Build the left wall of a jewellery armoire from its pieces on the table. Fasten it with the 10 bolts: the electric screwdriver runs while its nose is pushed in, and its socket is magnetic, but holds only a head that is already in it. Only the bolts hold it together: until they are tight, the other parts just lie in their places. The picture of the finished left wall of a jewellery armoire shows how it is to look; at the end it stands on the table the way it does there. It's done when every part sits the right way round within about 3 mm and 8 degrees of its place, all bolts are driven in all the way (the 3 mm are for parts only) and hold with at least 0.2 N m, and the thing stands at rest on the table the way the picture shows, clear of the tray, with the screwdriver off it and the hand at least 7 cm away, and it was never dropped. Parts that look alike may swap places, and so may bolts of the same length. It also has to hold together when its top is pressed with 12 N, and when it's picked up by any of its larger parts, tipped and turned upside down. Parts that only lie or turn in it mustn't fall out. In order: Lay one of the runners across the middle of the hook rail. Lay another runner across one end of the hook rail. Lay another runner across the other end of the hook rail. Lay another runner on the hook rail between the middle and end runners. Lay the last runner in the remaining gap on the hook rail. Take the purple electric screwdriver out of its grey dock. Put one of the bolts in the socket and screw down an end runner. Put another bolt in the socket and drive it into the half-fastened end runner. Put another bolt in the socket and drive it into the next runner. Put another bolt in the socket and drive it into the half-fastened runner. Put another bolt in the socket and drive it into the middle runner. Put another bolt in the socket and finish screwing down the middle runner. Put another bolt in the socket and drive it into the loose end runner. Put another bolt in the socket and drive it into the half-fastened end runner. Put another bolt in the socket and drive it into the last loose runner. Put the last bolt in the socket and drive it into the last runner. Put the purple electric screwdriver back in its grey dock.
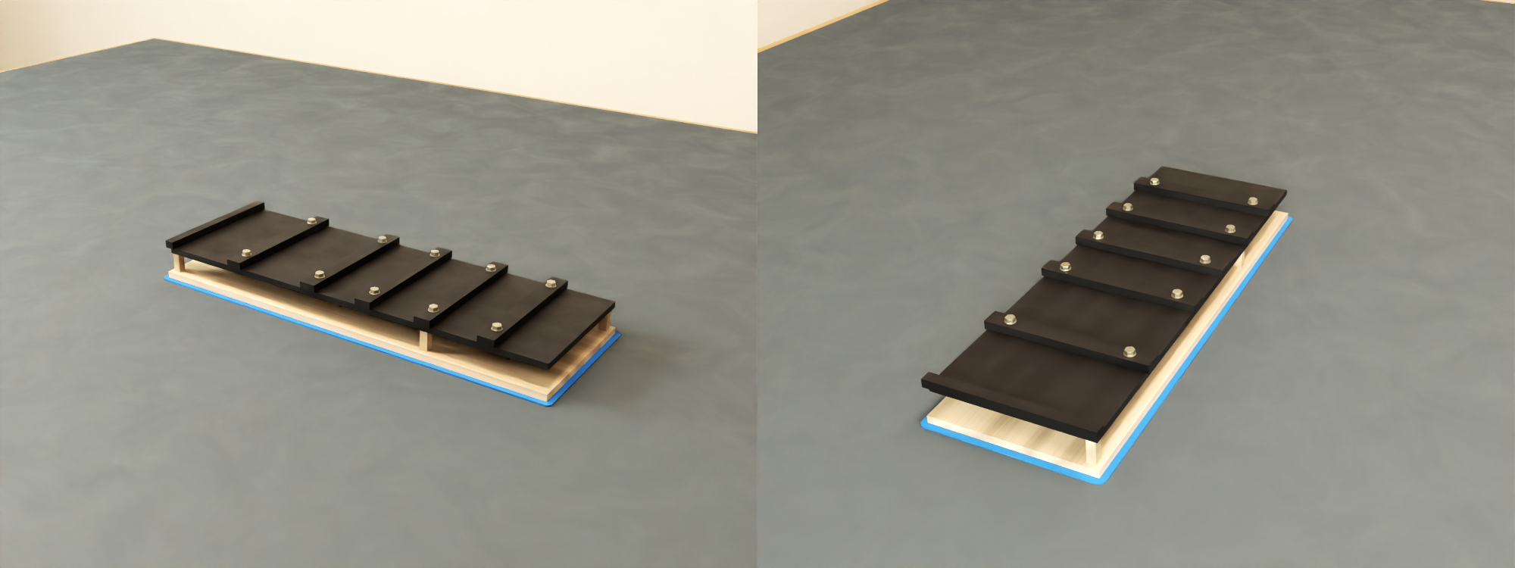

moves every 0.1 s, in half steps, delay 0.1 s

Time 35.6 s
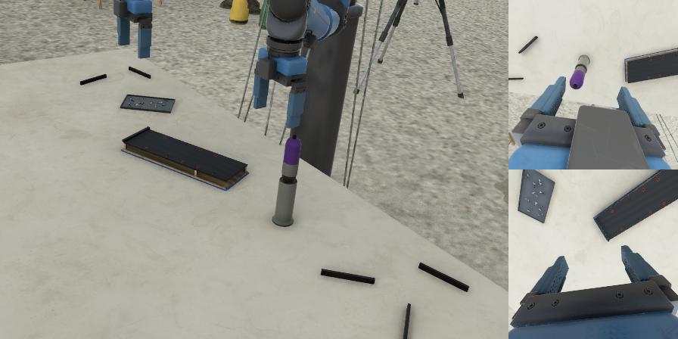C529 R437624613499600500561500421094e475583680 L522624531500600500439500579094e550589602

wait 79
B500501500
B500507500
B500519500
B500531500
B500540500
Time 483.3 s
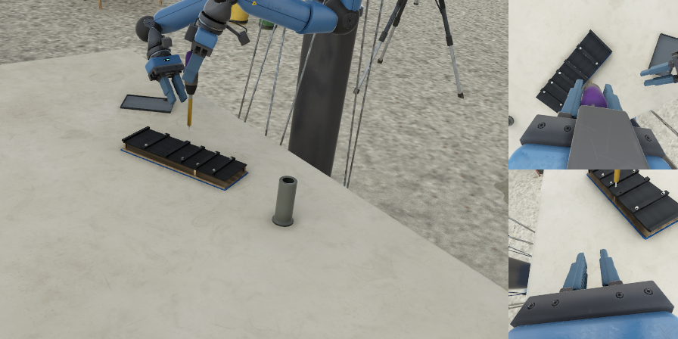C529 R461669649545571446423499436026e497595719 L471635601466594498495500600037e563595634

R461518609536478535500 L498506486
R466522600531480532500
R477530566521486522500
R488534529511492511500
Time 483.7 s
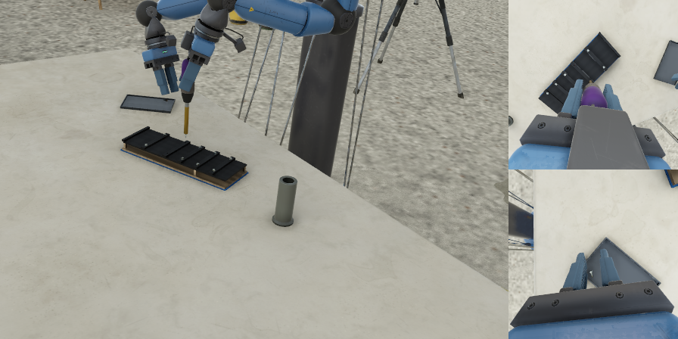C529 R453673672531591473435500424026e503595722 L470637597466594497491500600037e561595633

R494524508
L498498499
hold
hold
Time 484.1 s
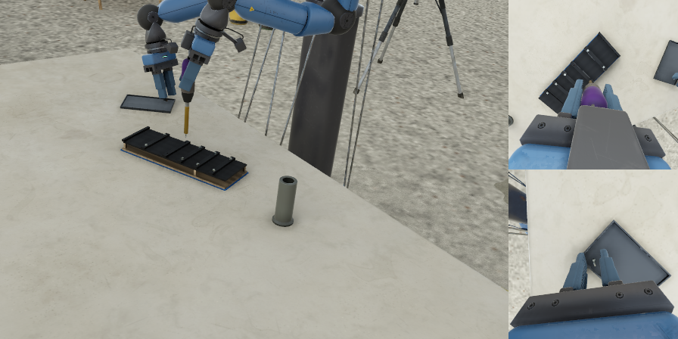C529 R451678676527594479437500422026e502595721 L470637597466594497491500600037e561595633

hold
hold
hold
hold
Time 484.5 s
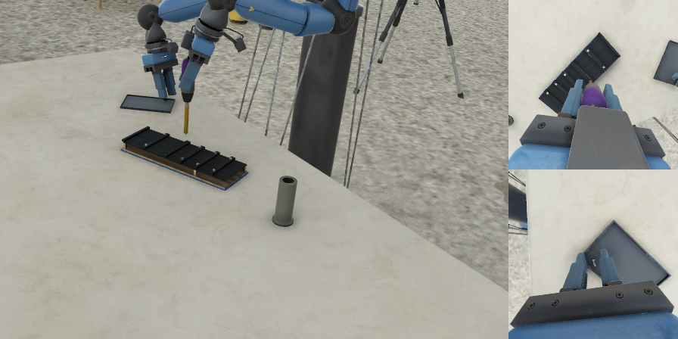C529 R451678676527594479437500422026e502595721 L470637597466594497491500600037e561595633

hold
hold
hold
hold
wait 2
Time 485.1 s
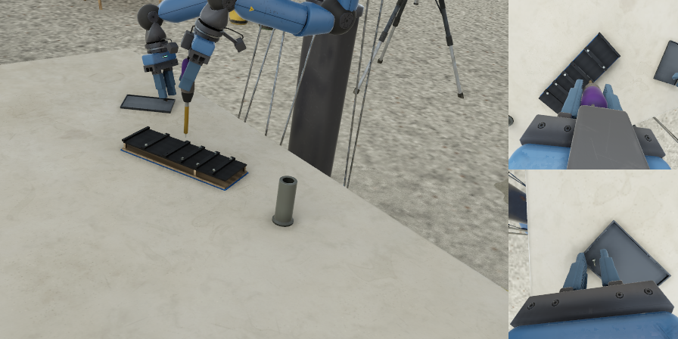C529 R451678676527594479437500422026e502595721 L470637597466594497491500600037e561595633

hold
hold
hold
hold
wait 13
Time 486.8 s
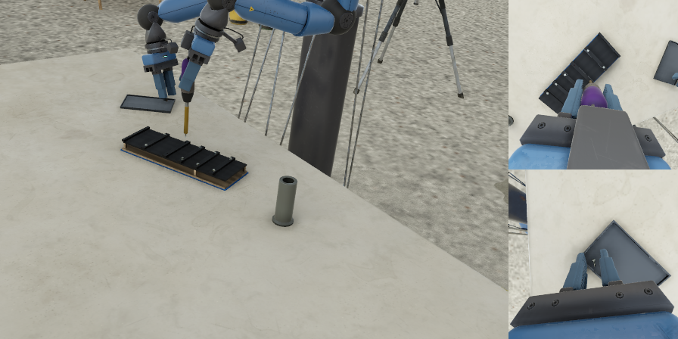C529 R451678676527594479437500422026e502595721 L470637597466594497491500600037e561595633

L502502501
L502506501
L502510501
L502510501
L502510501
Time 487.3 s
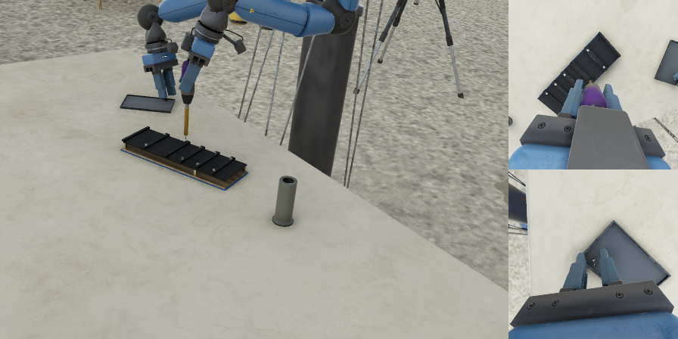C529 R451678676527594479437500422026e502595721 L470639597466594497491500600037e562595633

L502508501
L502504501
L501502498
hold
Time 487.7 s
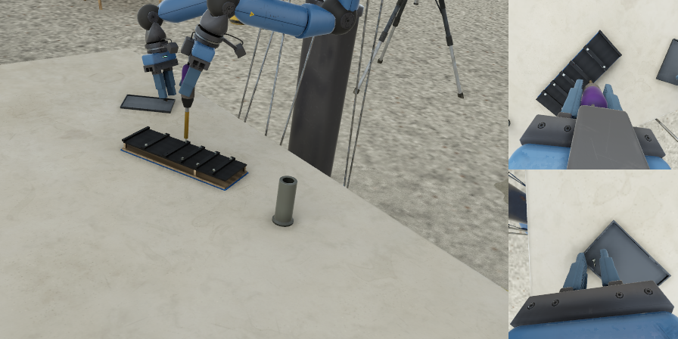C529 R451678676527594479437500422026e502595721 L470641597466594497492500600037e562595633

L498502499
L498500499
hold
L500500497
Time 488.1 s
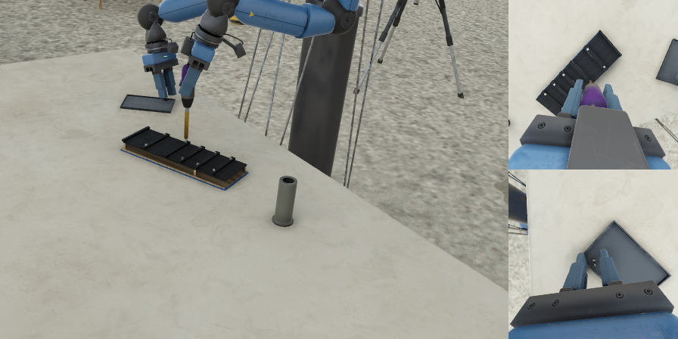C529 R451678676527594479437500422026e502595721 L470641597466594497492500600037e562595633

hold
L498500499
hold
hold
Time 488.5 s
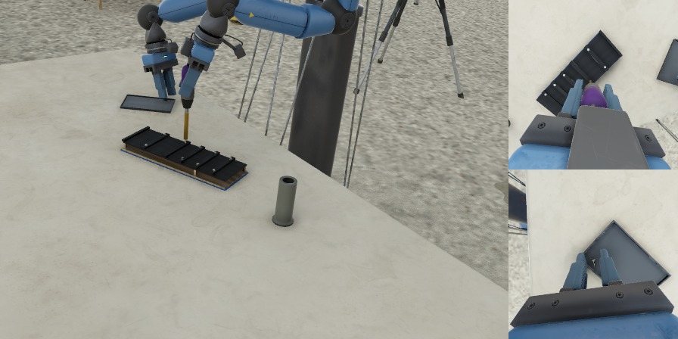C529 R451678676527594479437500422026e502595721 L470641597466594497491500600037e562595633

R502500501 L502498501
L502500501
hold
L502500501
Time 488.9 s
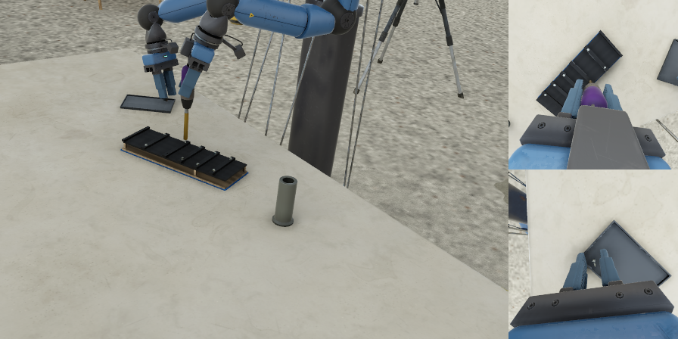C529 R451678676527594479437500422026e502595721 L470642597466594497491500600037e562595633

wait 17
R500498500500500500485
L500500500
L502502501
L502502501
L502502501
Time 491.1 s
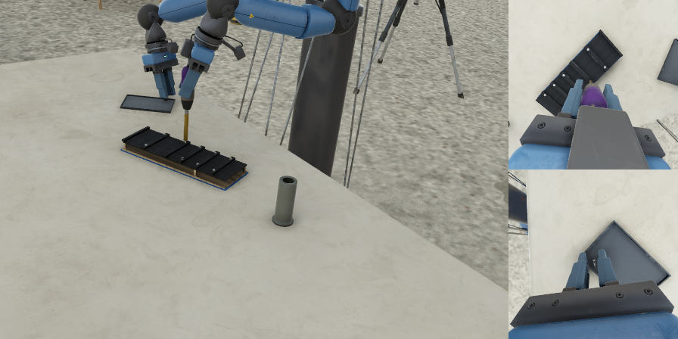C529 R451678676527594479437500422013e502595721 L470642597466594497491500600037e562595633

L500502500
L500502500
L501504498
R500504500 L501508498
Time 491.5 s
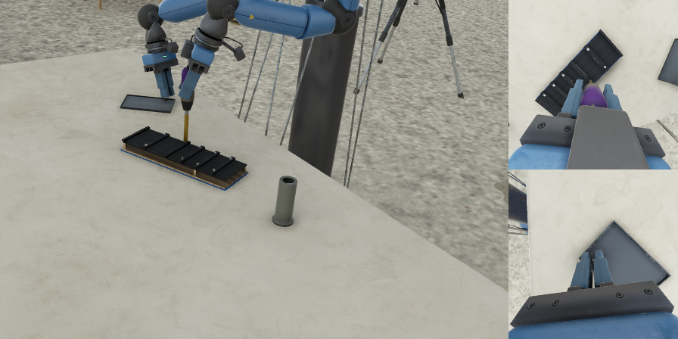C529 R451678676527594479437500422011e502595721 L470643597466594497492500600037e562595633

R500510497 L499510502
R500514497 L497512500
R500516497 L497514498
R500514500500502500496 L498514496
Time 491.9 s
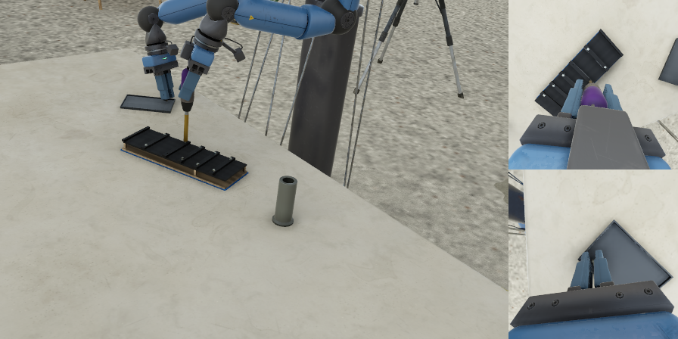C529 R451680675527594479437500422011e501595721 L470644597466594497491500600037e562595633

L501514498
L503516500
L502516501
R500500497500498500497
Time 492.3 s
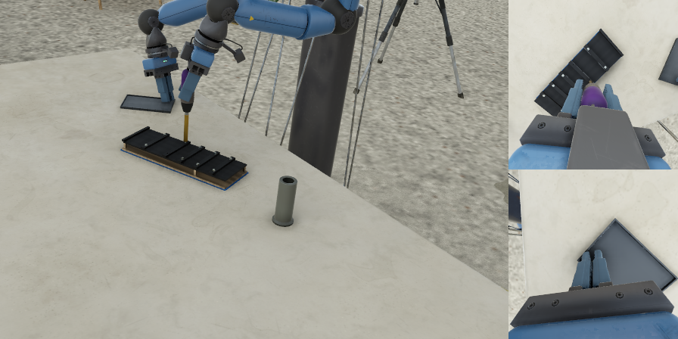C529 R451682676527594478436500423006e501595721 L470644597466594497491500600037e562595633

hold
L500516500
hold
R498496496
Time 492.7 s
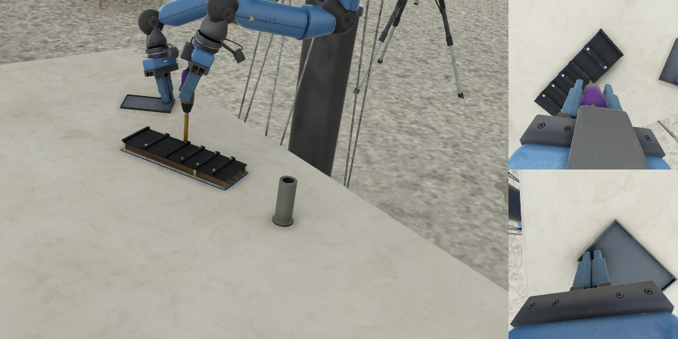C529 R452682675527594478437500422006e501595721 L470644597466594497491500600037e562595633

R499484492
R498480486
R497492478
R497506475
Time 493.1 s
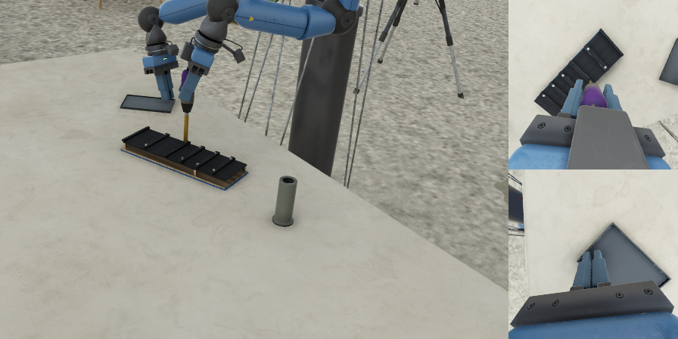C529 R452679674527594478437500422006e501595721 L470644597466594497491500600037e562595633

R497514485
R496514495500500500505
hold
hold
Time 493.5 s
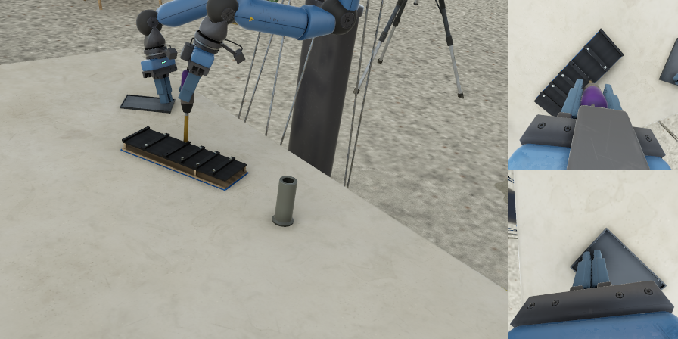C529 R451681671527594479437500422006e499595720 L470644597466594497491500600037e562595633

hold
R500496500502500501500
R497486500503500502500
R493482502508500509500
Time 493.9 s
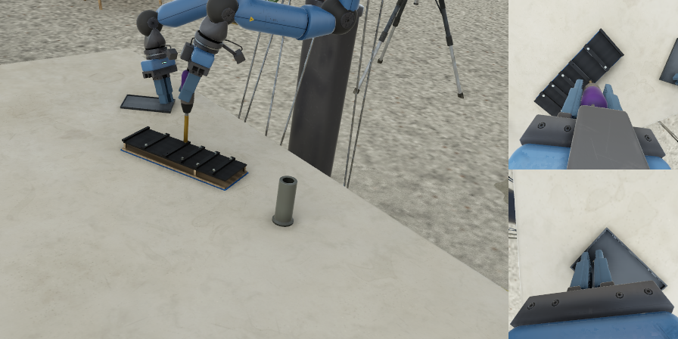C529 R451681671526594479437500422011e499595720 L470645597466594497491500600037e562595633

R489490507517500521500 L500512500
R486502512524500531500
R483506515530500536500
R482502514529500535497
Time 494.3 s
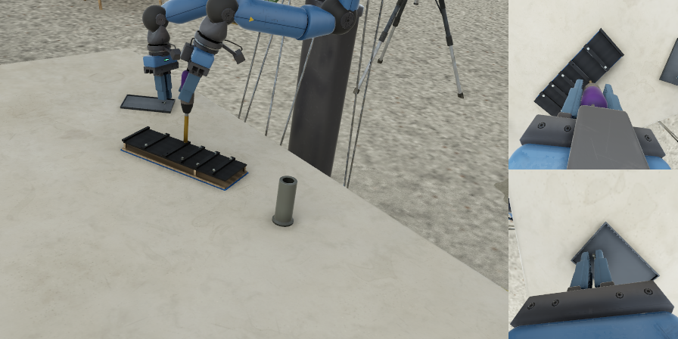C529 R449679672512599490437500422011e502595723 L470645597466594497491500600037e562595633

R484500511521500529500
R488500506514500518500
R494500501507500508500
hold
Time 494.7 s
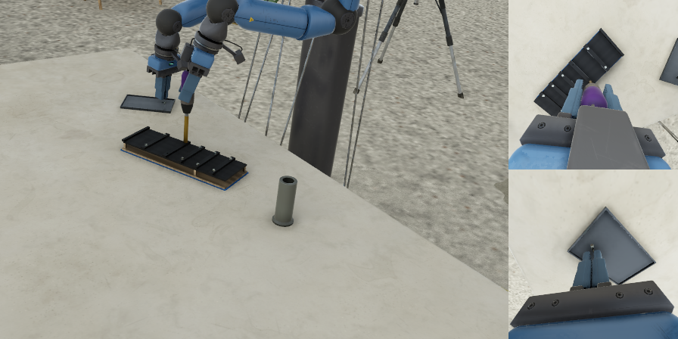C529 R446679675491599507437500422006e503594725 L470645597466594497491500600037e562595633

hold
R500500500
hold
hold
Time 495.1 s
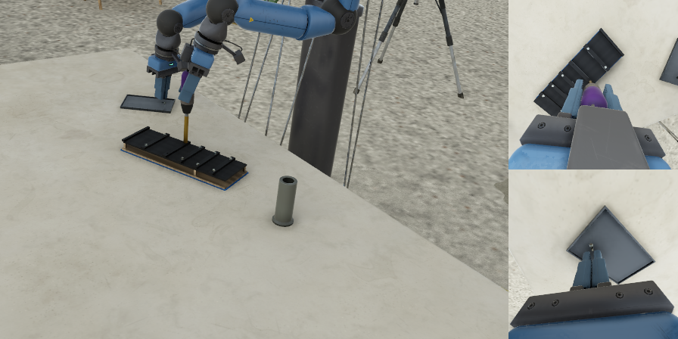C529 R446679675490599507437500422006e503594725 L470645597466594497491500600037e562595633

hold
hold
L500508500500500500500
hold
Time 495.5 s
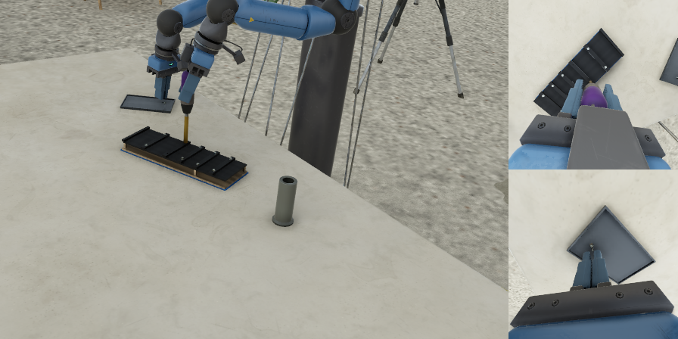C529 R446679675490599507437500422006e503594725 L470645597466594497491500600037e562595633

hold
hold
hold
hold
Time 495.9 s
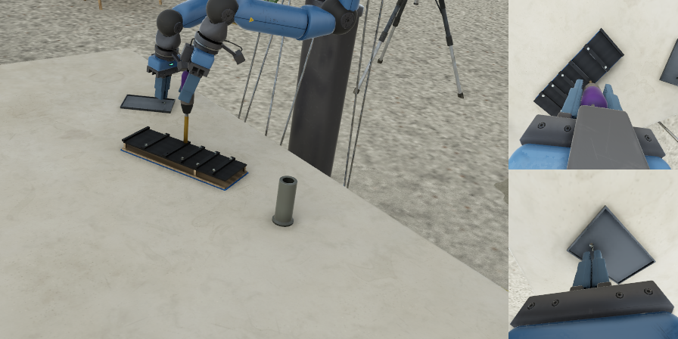C529 R446679675490599507437500422006e503594725 L470645597466594497491500600037e562595633

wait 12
R500504500
R502512497500496500500
R502518494500494500500
R500516497
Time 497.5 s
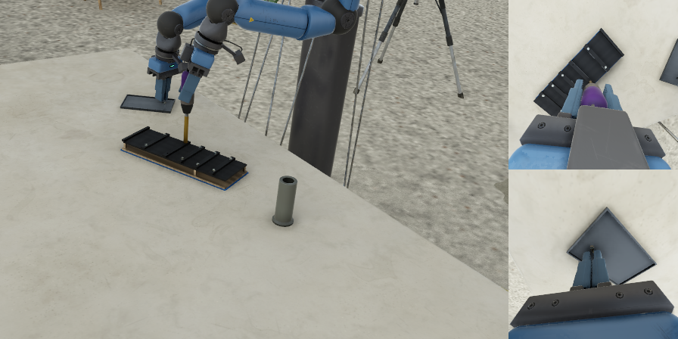C529 R446681675490599507439500421006e503594725 L470645597466594497491500600037e562595633

R500512500
R500508500
hold
hold
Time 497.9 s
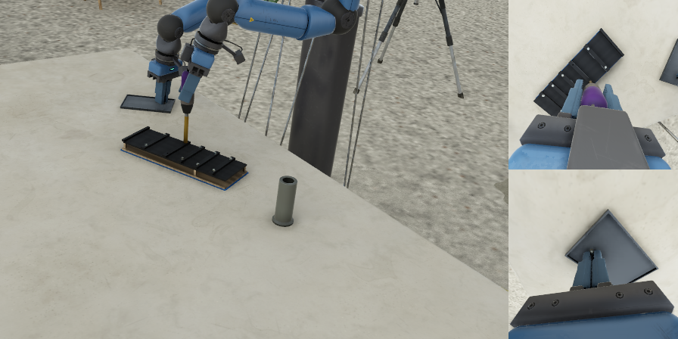C529 R446682674490599507439500420006e502595725 L470645597466594497491500600037e562595633

hold
hold
hold
hold
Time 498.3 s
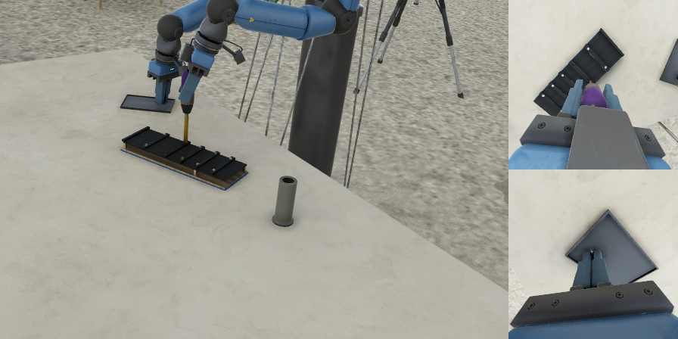C529 R446682674490599507439500420006e502595724 L470645597466594497491500600037e562595633

hold
hold
R498502499
R498500499500500500494
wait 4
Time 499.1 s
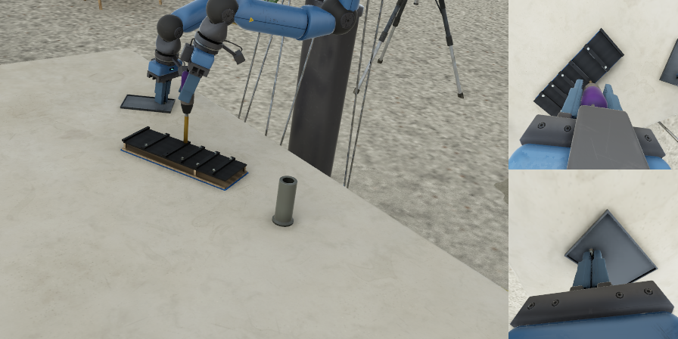C529 R446682674490599507439500420003e502595724 L470645597466594497491500600037e562595633

hold
hold
R501484498
R505462494498502496500
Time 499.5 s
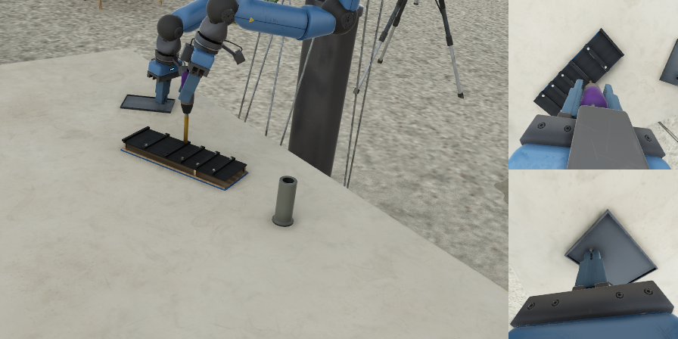C529 R446682674490599507439500420002e502595724 L470645597466594497491500600037e562595633

R517460468486508482500
R533470434471514465500
R541478411460518454500
R546484404455520450500
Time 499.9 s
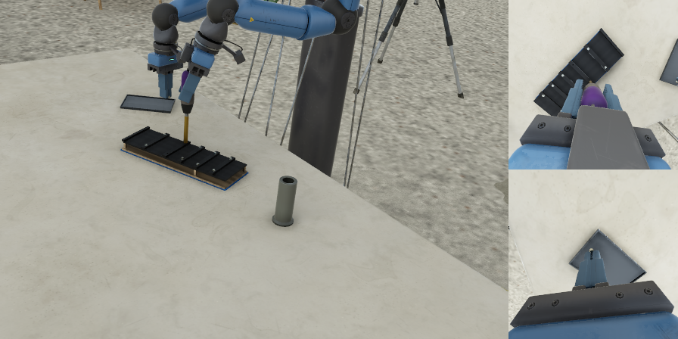C529 R452674665508599492434499425002e502595724 L470645597466594496491500600037e562595633

R546486401451520452500
R543484402448520452500
R540480402446522456500
R537476403445522457500
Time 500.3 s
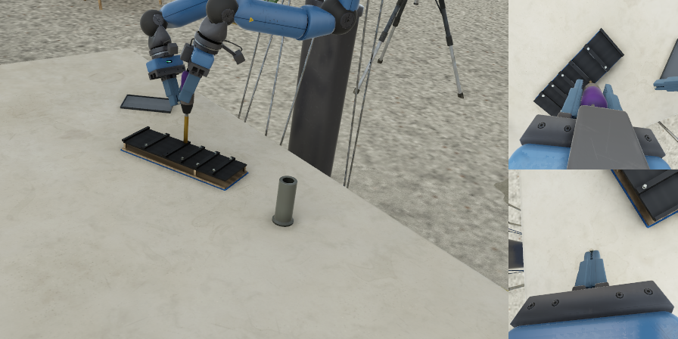C529 R462671644537581455423500436002e497595719 L470645597466594497491500600037e562595633

R536478404443522459500
R533480402443522463500
R530486409452518470500
R528492421465514480500
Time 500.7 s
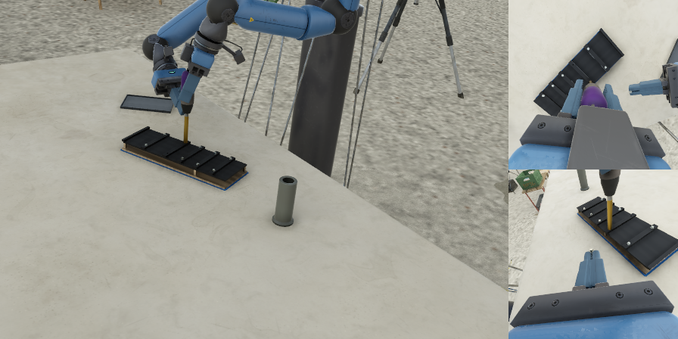C529 R470667623546544423414500449002e491595713 L470645597466594497491500600037e562595633

R525500436480510490500
R521506453491504495500
R514506473
R506504489
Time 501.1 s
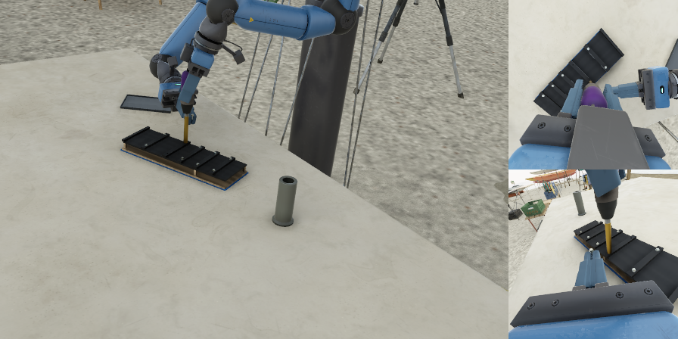C529 R475667610545529415412500453002e485593704 L470645597466594497491500600037e562595633

hold
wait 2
L500510500
L500512500
L500516500
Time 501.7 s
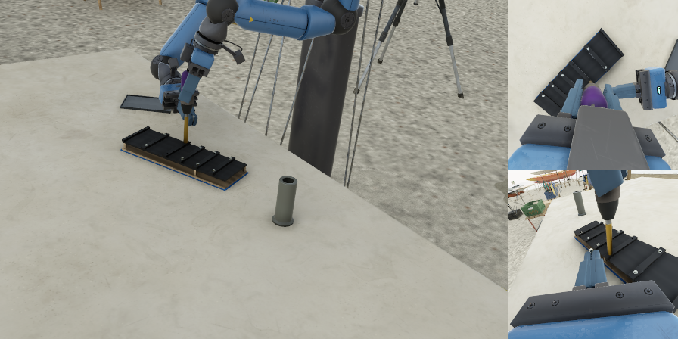C529 R475667610545529415412499453002e484592703 L470645597466594497491500600037e562595633

R498500499
L501518498
hold
L501502498
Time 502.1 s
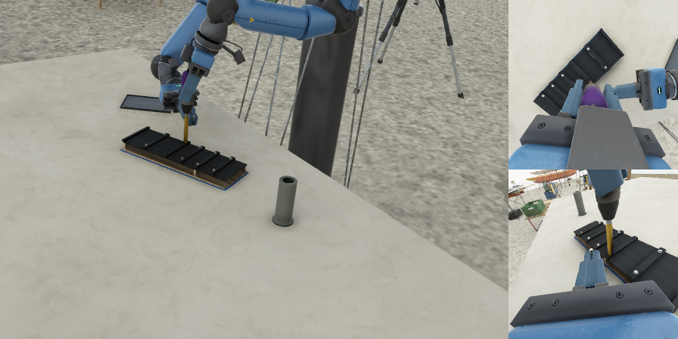C529 R476667610544529415412499453002e484592703 L470645597466594497491500600037e562595633

L503468502
L505450504
L503464502
hold
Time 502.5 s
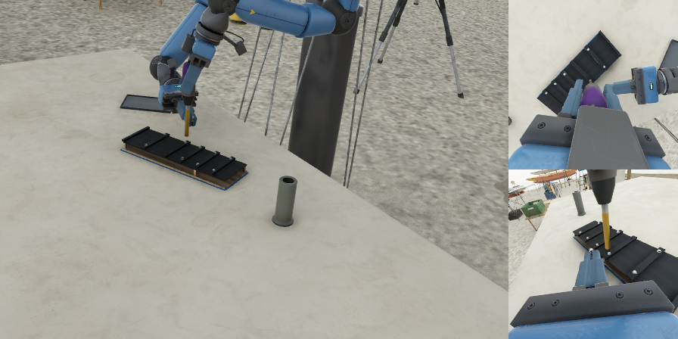C529 R475667609545529415412500453002e484593703 L470638597466594497491500600037e562595633

hold
hold
hold
hold
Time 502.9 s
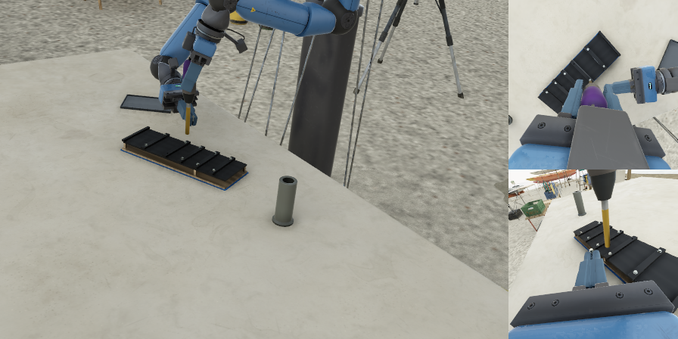C529 R475667610545529415412500453002e484593703 L471638598466594497491500600037e562595633

hold
hold
L502494501500498500500
L500480503500486500500
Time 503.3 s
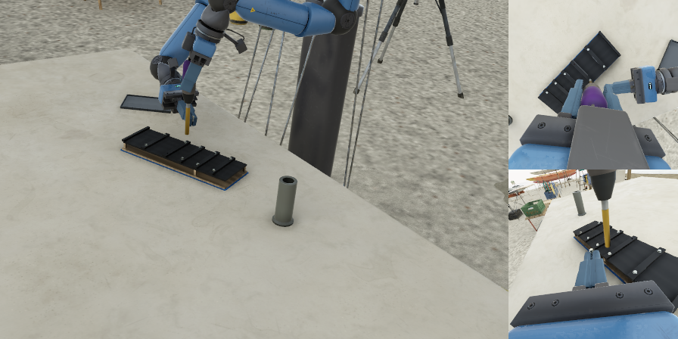C529 R475667610545529415412500453002e484593703 L470638597466594497491500600037e562595633

L501466506500472500500
L501450508500458500500
L503444515500452500500
L506458532500464500500
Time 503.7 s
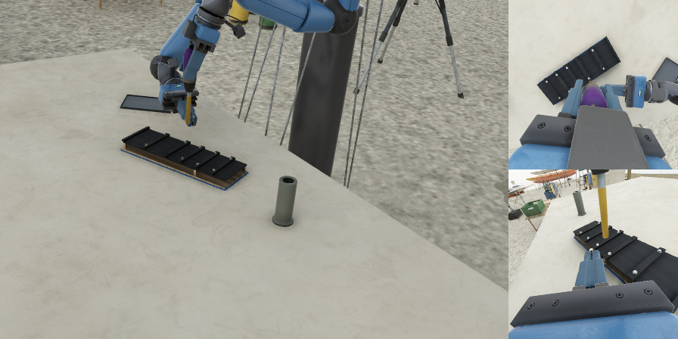C529 R475667610545529415412500453002e484593703 L471630599467594488467500594037e562595633

L510480546500480500500
L511494544500492500500
L510500533500498500500
L507500518
